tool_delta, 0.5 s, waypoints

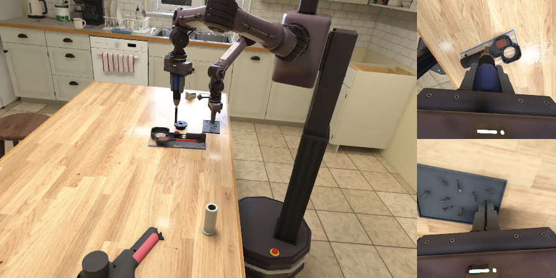R 89 710 1503, 0 100 0, -23 0 97, 2. L -97 424 1188, 0 100 0, -89 0 45, 32. Base. Camera 725, 4 48 87, 100 -9 0

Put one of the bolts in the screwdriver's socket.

R503496479503504498498 L484502500500496524468 B500500500
